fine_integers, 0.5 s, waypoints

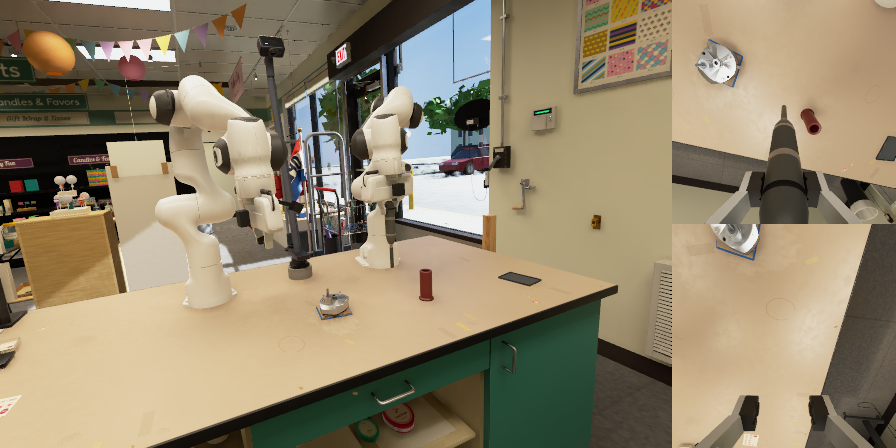R 521 -229 1050, 0 4 -100, 99 12 0, 42. L 418 185 1063, 0 1 -100, -28 96 1, 32. Camera 1318 -375 1227, -91 38 -18, 40 91 -7
52134,-22904,104982,-20655,-23287,-402,4162,41806,18533,106313,4455,-31097,-141,3154

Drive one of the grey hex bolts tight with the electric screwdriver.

52121,-22925,104985,-20723,-23312,-343,4162,35524,3876,104469,-4733,-31041,-41,2138
